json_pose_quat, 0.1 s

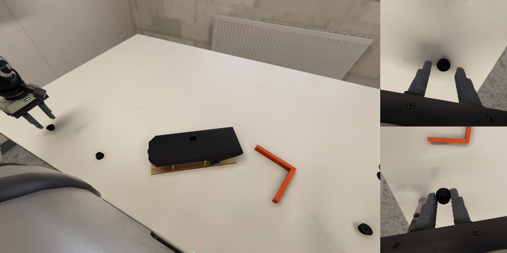R 361 -215 232, 0 -1 -100, 100 0 0, 23. L 226 685 49, 0 -1 -100, -99 -10 0, 40. Base. Head 27 50. Camera 109 35 491, 57 29 -77, 45 -89 0
{"right": {"position": [0.361, -0.215, 0.232], "rotation": [0.001, 0.708, 0.707, -0.003], "gripper": 0.023}, "left": {"position": [0.226, 0.685, 0.049], "rotation": [0.003, 0.742, -0.670, 0.002], "gripper": 0.040}, "base": [0.000, 0.000, 0.000], "head": [0.469, 0.873]}

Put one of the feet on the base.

{"right": {"position": [0.371, -0.164, 0.226], "rotation": [0.000, 0.707, 0.707, 0.000], "gripper": 0.000}, "left": {"position": [0.224, 0.687, 0.036], "rotation": [0.002, 0.741, -0.672, 0.001]}}
